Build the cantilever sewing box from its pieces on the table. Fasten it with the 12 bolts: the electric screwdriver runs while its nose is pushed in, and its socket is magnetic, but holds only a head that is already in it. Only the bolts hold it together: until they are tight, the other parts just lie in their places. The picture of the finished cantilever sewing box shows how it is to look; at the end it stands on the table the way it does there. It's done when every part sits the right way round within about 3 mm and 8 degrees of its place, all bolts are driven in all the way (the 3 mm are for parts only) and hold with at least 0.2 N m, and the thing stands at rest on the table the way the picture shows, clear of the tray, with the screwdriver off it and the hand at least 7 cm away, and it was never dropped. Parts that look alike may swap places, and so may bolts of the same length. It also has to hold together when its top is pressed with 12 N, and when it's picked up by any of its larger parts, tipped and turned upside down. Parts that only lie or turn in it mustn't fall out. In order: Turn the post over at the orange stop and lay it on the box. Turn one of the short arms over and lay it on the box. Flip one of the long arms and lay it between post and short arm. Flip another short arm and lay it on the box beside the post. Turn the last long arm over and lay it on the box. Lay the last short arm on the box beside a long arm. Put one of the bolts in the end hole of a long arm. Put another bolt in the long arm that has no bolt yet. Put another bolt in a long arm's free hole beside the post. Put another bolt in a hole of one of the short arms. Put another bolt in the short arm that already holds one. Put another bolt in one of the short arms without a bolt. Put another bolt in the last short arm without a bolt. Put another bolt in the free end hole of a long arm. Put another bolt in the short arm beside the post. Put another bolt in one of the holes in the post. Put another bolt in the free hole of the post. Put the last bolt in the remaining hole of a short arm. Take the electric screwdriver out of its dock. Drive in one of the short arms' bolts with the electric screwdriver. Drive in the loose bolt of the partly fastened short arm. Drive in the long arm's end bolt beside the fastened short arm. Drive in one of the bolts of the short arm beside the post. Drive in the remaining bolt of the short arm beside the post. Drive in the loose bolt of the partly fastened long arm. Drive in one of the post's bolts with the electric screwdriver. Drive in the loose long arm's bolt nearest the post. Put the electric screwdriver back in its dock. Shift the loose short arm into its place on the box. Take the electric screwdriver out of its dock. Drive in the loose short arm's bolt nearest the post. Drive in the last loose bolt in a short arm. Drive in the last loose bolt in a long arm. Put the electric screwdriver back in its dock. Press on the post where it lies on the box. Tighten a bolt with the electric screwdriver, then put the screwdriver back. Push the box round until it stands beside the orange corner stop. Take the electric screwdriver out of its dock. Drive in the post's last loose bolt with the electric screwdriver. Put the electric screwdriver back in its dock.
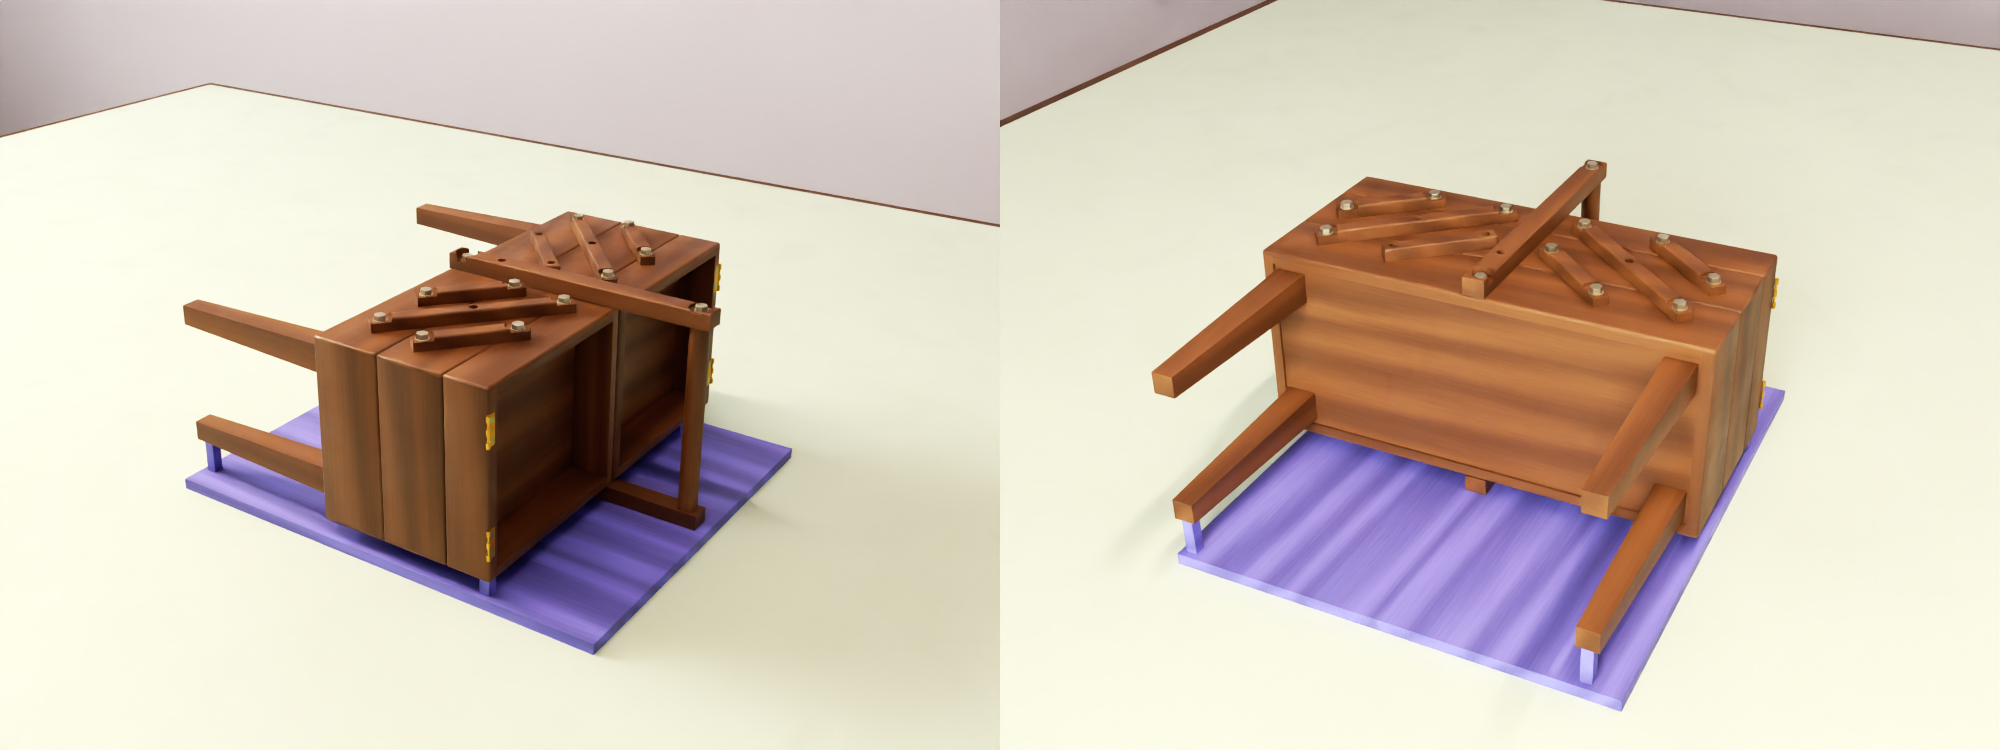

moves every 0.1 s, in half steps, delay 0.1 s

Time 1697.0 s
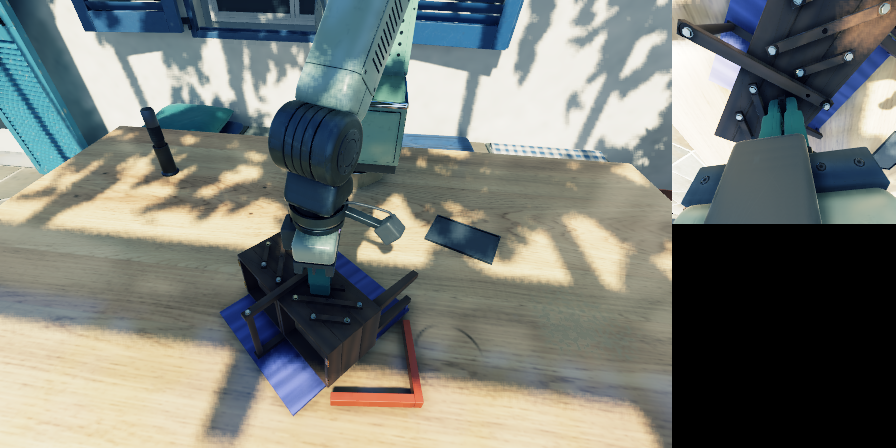C541 R497595323500600500512500599008e523483378

hold
hold
hold
hold
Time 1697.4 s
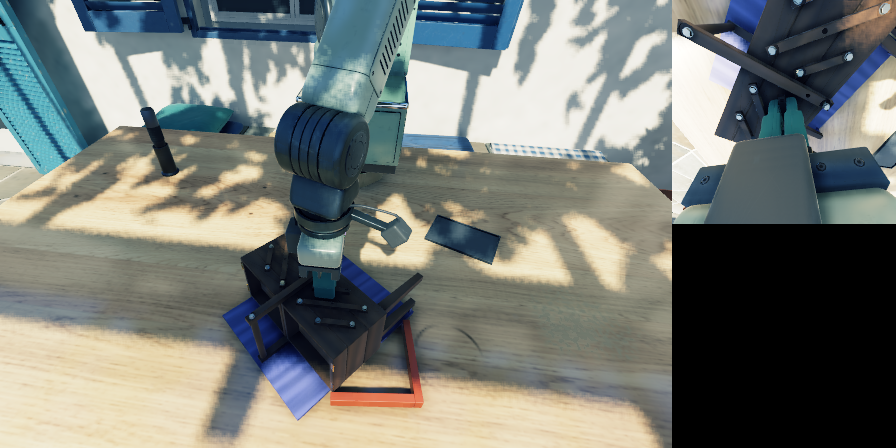C541 R498595322500600500512500599008e524483378

hold
hold
hold
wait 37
R499496498500500500515
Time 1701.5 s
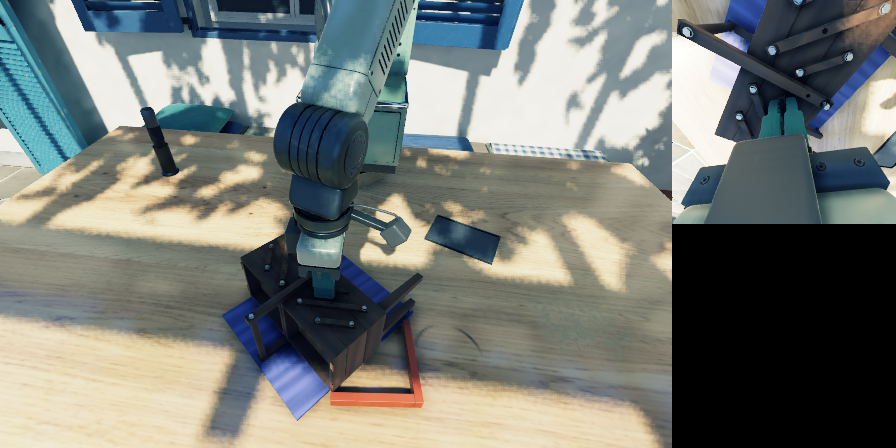C541 R498595322500600500512500599008e523483378

R500496500500500500510
hold
hold
hold
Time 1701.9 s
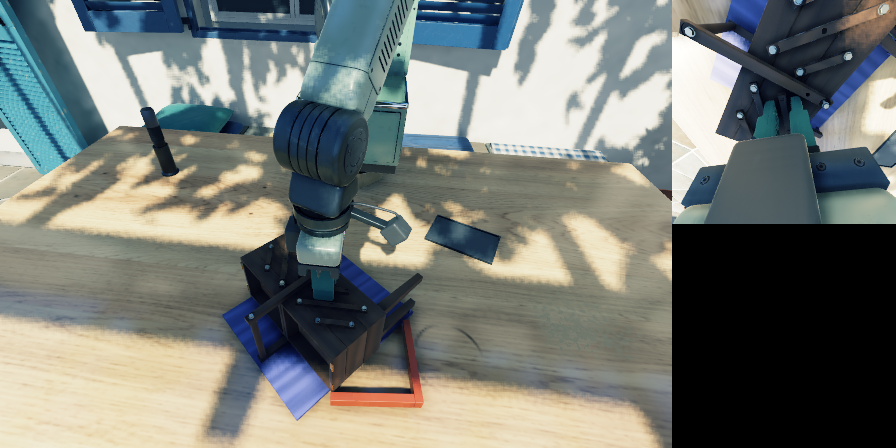C541 R498595322500600500512500599018e523483378

R500500500
R500494500
R500488500
R500480500
R498478501
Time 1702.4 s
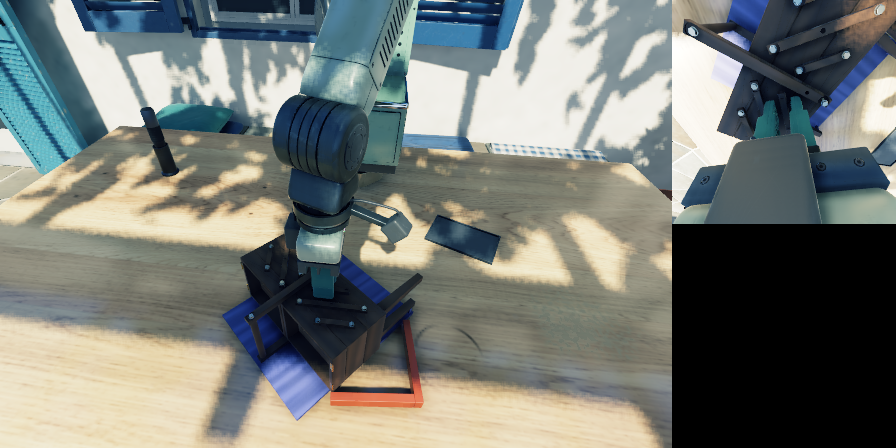C541 R498593322500600500512500599018e523482378

R498478501
R500484500
R500488500
R500492500
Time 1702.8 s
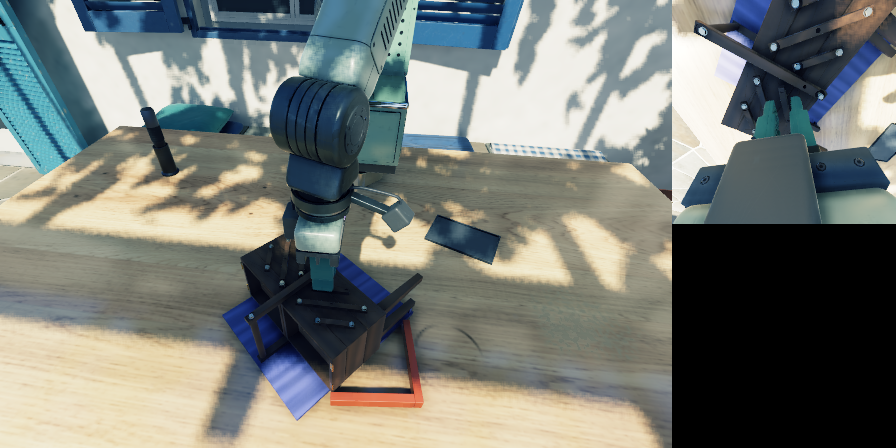C541 R498589322500600500512500599018e524480380

hold
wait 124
R500500500500500500508
R498500501
R497500502500500500528
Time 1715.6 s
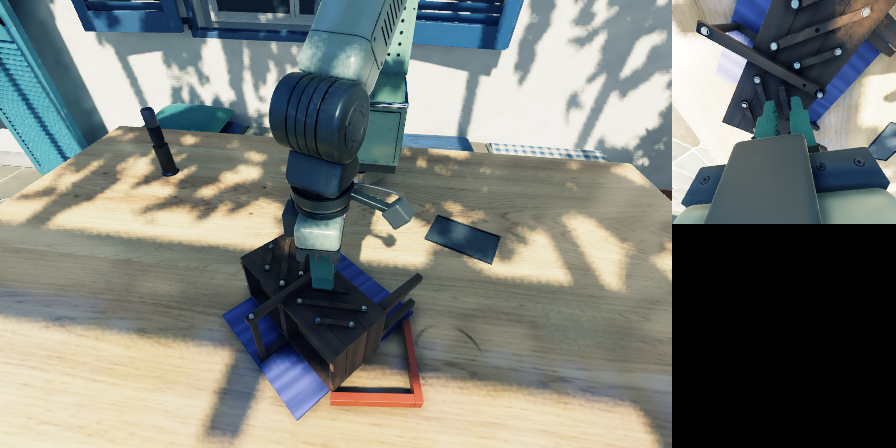C541 R498588322500600500512500599018e524479380

R493500504
R493502507500500500531
R490502509
R487500509500500500526
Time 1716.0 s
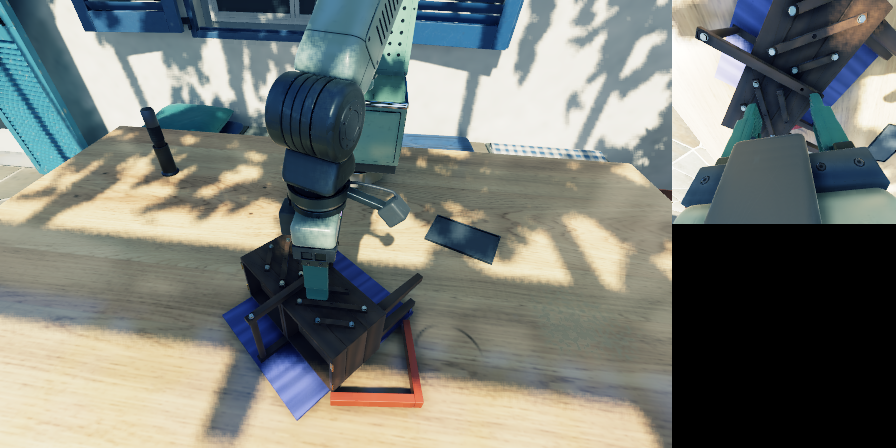C541 R497589323500600500512500599067e523479381

R487500509
R488502508500500500507
R494504506
R495502503
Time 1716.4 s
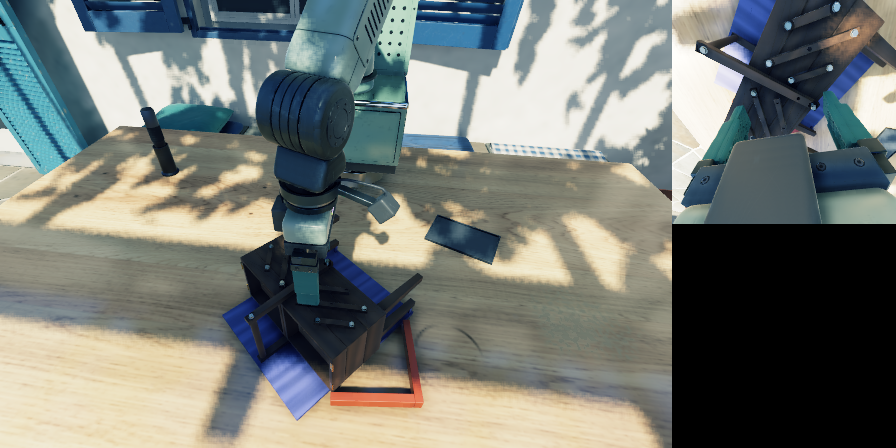C541 R494589325500600500512500599089e522478381

R498502501
hold
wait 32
R500502500
R500506500502500499503
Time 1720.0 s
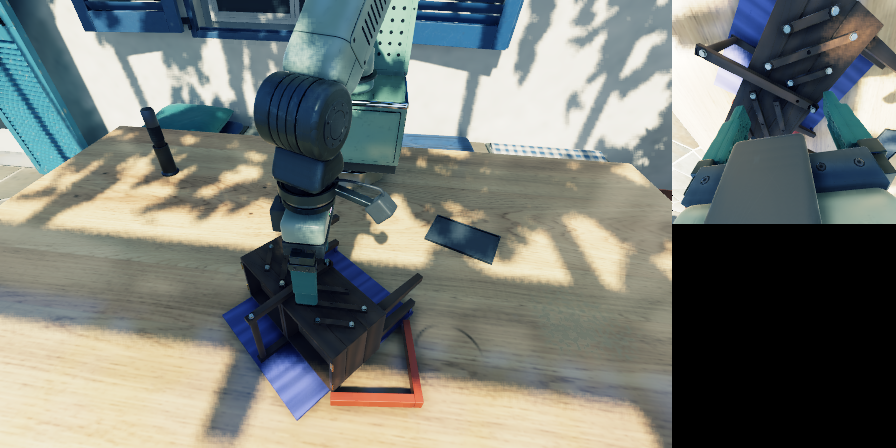C541 R494589325500600500512500599089e521478381

R502510499
R502514499503500501500
R500514500503500501496
R500512500
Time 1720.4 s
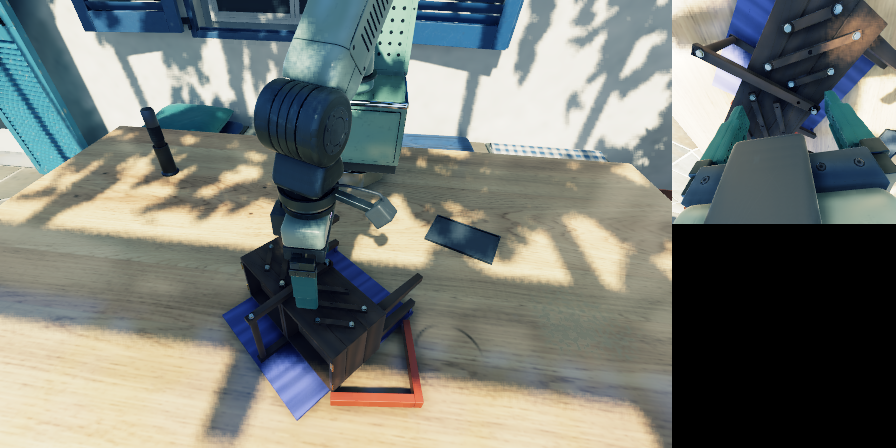C541 R494591325500600501512499599092e521479380

R500510500
R500510500500502500506
R500508500
R500508500
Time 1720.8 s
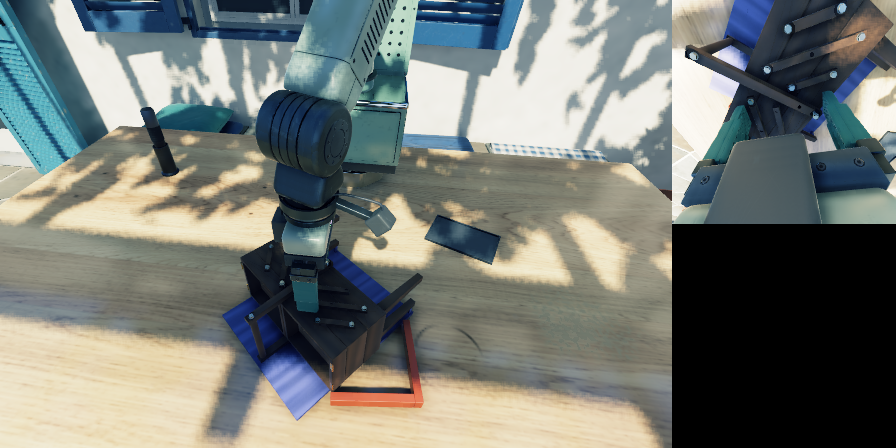C541 R494593325500600502512498599088e521481379

R500506500
R500504500
R500502500
R500502500
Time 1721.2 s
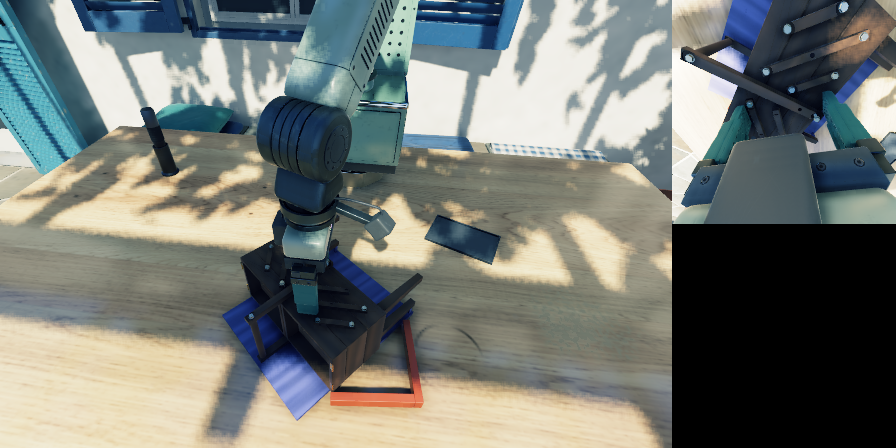C541 R494595325500600502513498599088e521482378

hold
hold
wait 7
R500502500
R500504500
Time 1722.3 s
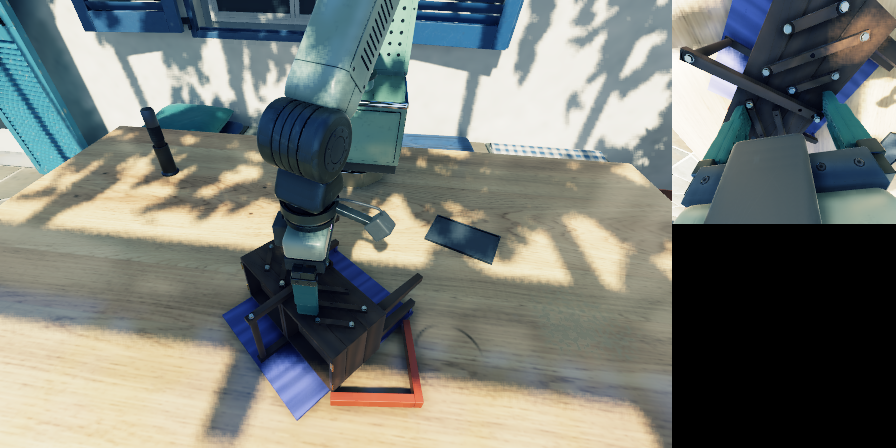C541 R494595325500600502512498599088e521482378

R500504500502500499500
R501504502504500499500
R501506502
R501508502
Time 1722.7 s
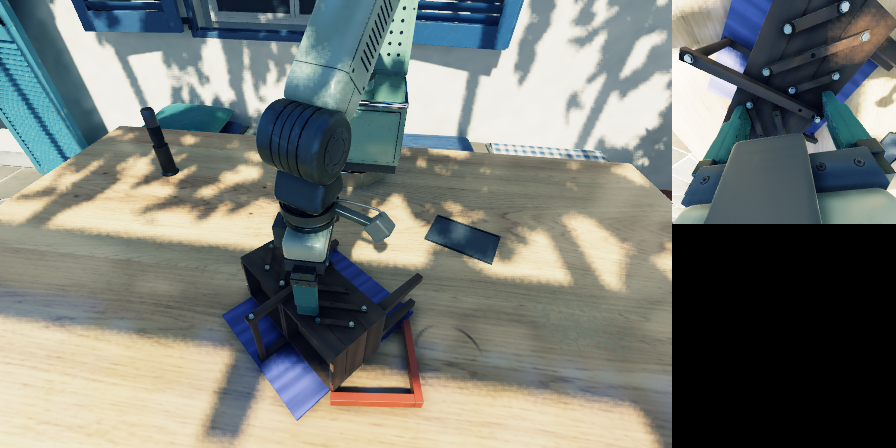C541 R494595325500600503512497599088e521482378

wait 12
R501508502504500499500
R501510502
R501512502
R501514502506500498500
R501516502
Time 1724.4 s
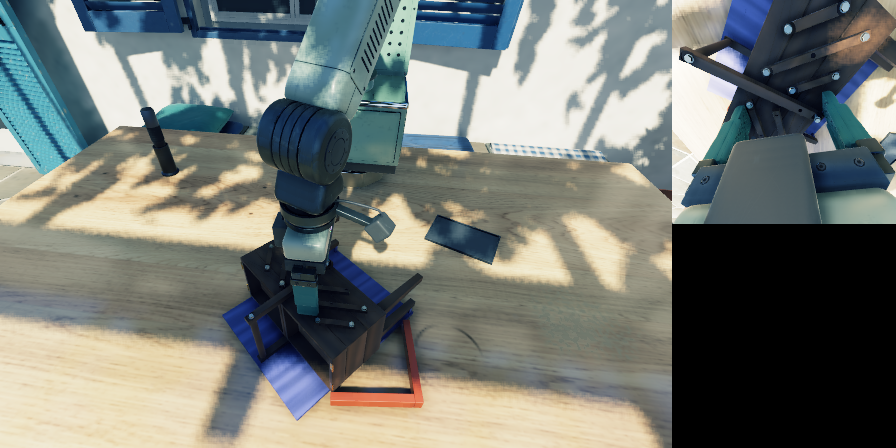C541 R494595325500600503512497599088e521482378

R501518502
R501520502507500500500
hold
hold
hold
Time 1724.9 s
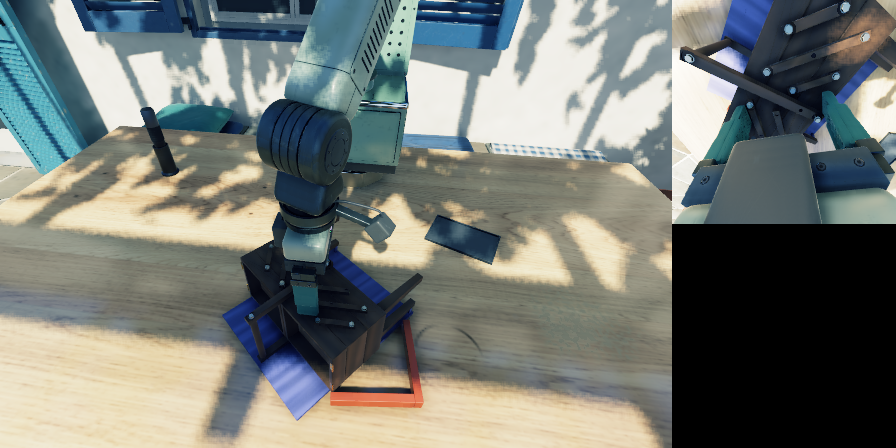C541 R494595325500600503512497599087e521482378

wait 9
R501520502506500498481
hold
R500520500
hold
R504520502509508499500
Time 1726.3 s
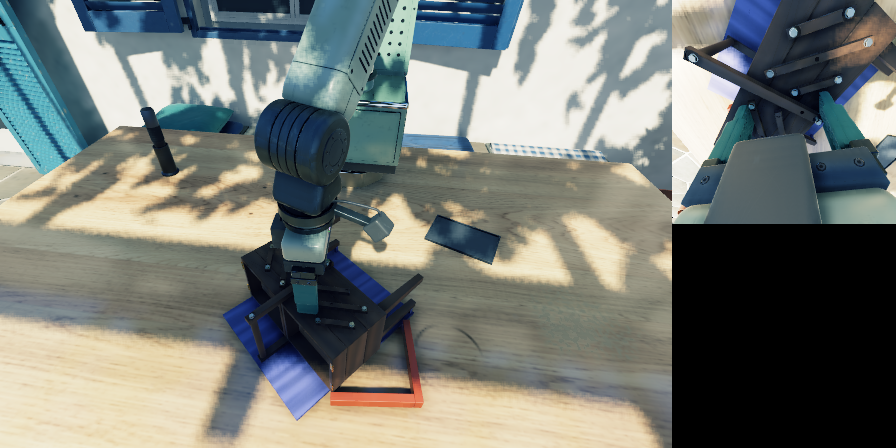C541 R493595324500600503510497599079e520482378

hold
hold
hold
hold
R503520501
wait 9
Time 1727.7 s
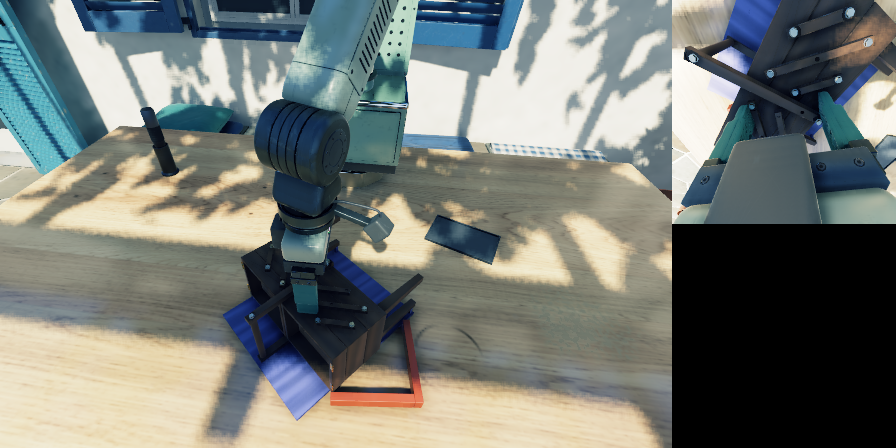C541 R494595324500600503510497599079e520483377

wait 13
R504520502506510498500
hold
R507520503506512498500
R508522504
hold
R508522504506512498500
hold
hold
hold
hold
hold
hold
hold
hold
hold
R508522504506512498500
hold
hold
R508522504506514498500
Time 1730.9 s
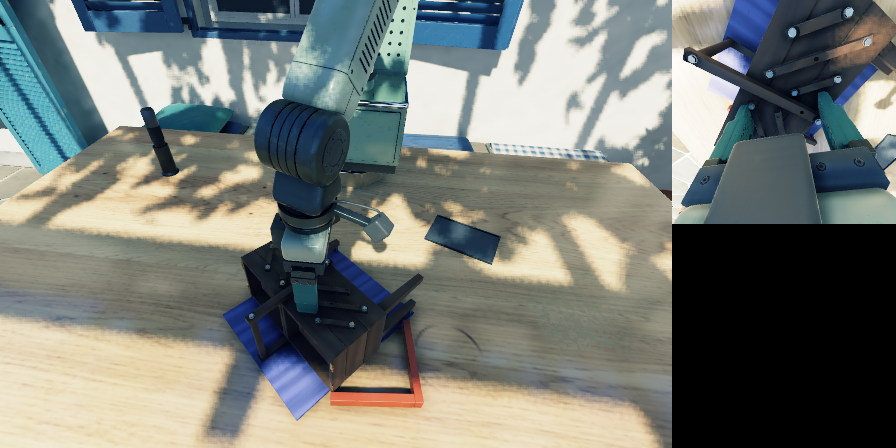C541 R494595325500600503511497599078e521483377

hold
R511522505504516499500
hold
R511522505503516498500
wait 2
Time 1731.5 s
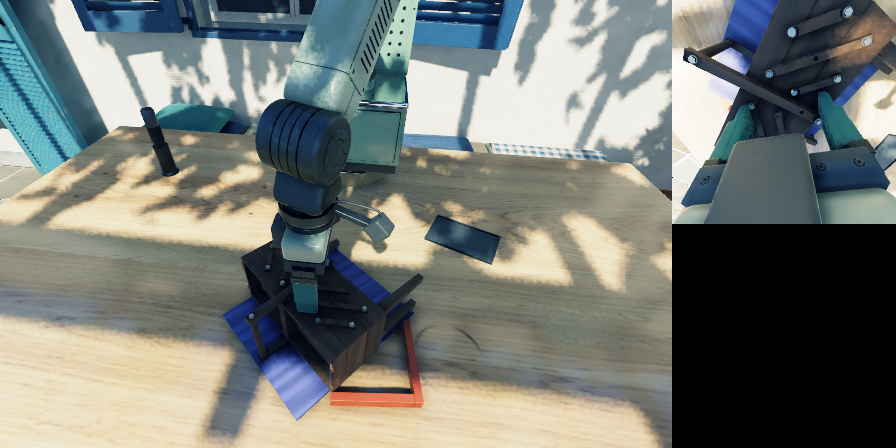C541 R494595325500600503511497599078e521482378

hold
R511522505
hold
hold
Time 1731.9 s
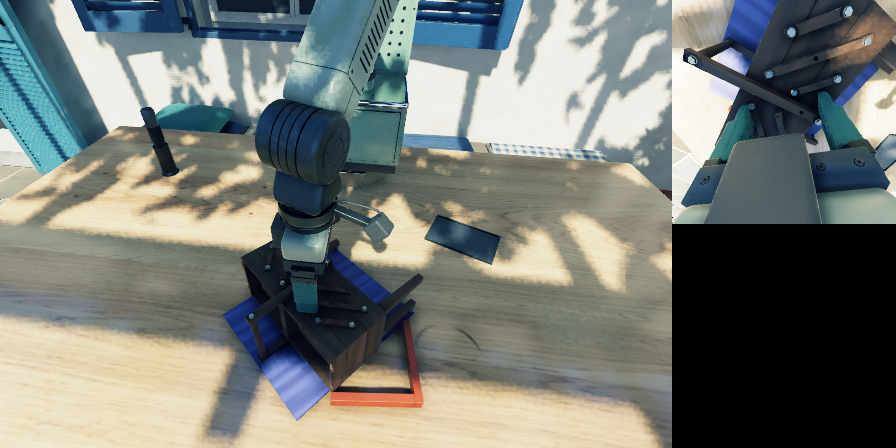C541 R494595325500600502512498599078e521482378

hold
hold
hold
R500500500502500499514
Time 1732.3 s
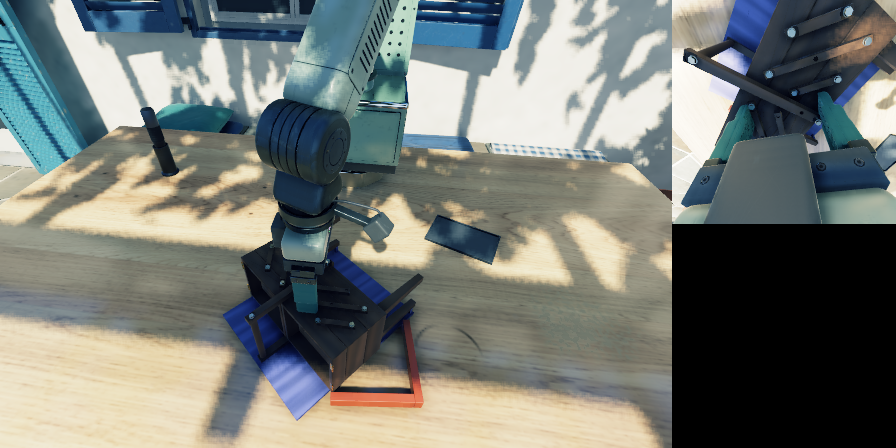C541 R493595325500600501511499599078e521482378

hold
hold
R501502502503506501488
hold
